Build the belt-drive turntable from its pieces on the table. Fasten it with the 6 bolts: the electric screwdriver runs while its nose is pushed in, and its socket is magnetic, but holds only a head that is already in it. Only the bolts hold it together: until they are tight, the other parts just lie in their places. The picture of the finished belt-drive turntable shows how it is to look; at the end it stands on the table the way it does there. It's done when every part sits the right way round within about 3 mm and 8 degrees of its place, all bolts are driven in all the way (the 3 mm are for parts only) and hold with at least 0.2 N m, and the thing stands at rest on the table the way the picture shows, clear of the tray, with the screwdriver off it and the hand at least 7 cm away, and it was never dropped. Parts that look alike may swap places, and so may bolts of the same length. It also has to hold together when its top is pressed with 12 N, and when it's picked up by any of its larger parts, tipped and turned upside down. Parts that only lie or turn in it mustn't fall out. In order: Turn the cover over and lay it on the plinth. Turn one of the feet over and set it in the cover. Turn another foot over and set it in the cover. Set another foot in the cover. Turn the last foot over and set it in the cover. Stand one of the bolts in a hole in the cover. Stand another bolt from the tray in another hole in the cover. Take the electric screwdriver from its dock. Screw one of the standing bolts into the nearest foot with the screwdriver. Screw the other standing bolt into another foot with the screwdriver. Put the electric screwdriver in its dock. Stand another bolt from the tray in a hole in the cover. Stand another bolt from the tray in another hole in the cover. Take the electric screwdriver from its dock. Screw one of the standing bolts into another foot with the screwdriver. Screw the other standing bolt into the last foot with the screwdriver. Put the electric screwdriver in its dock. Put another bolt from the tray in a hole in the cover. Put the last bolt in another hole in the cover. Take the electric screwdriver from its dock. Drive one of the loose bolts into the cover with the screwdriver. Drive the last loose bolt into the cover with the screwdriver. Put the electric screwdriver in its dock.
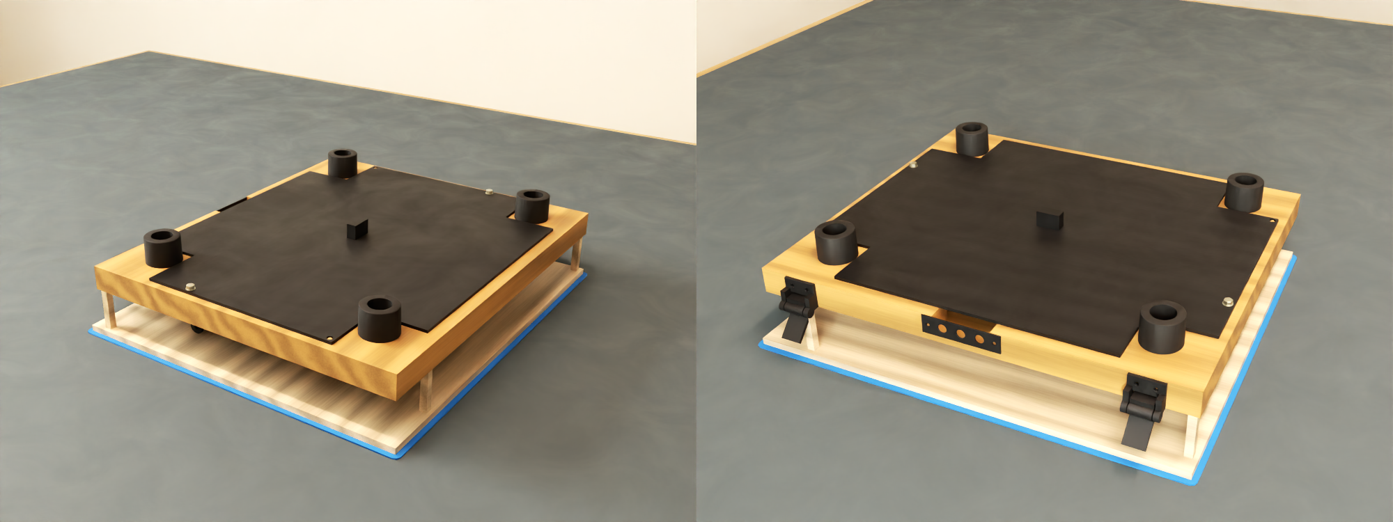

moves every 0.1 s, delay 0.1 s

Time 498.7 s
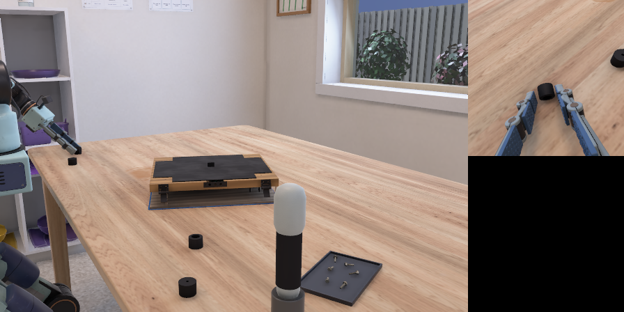C513 R356584646570571500501499400033e314493568

hold
hold
hold
hold
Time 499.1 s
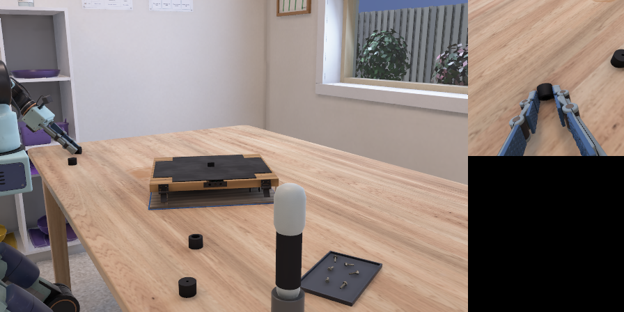C513 R356584646570571500501499400026e314493568

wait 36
R500497500
R502490498500501501500
R507484495500501503500
R515483491500500506500
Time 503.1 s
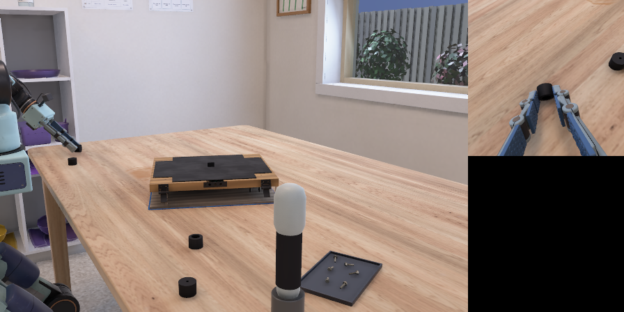C513 R356581645569572500501499400026e314491568

R524484488500500509500
R533486485500500513500
R539487483500500515500
R544487481499500516500
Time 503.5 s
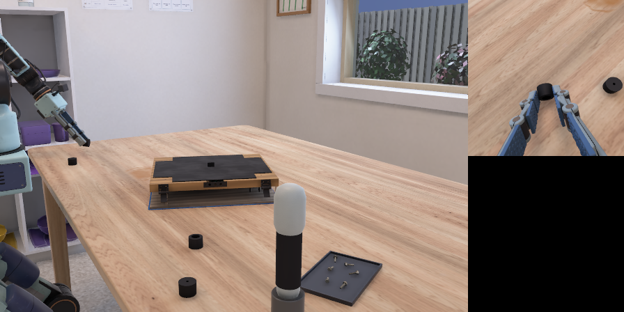C513 R368575640557582500501499400026e322475564

R547488479499500517500
R546491477500501518500
R545492475500501518500
R545493473499500518500
